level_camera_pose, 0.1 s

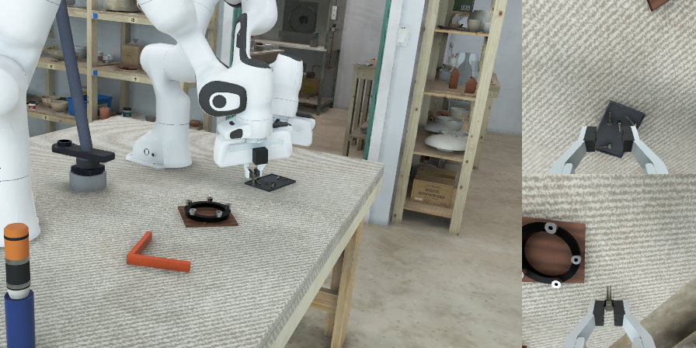R 16 400 1331, 6 99 16, 92 -12 38, 10. L 76 401 1554, -7 98 -20, -97 -3 24, 27. Camera 528, 3 29 96, 100 -9 0
R504600583506599516592488538010 L519600638493598480403497524027

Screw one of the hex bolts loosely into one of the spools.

R500600580505599512573488568005 L518606650497600491402498518025
